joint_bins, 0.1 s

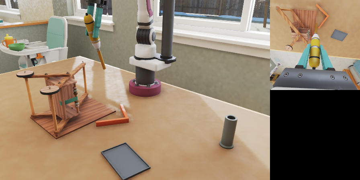R joints -17 7 87 -34 92 -8, 378 85 1120, 20 -7 -98, 2 100 -6, 32. Camera 865 758 1261, -66 -64 -40, -69 72 0

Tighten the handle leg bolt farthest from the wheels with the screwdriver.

134 123 133 122 127 143 4
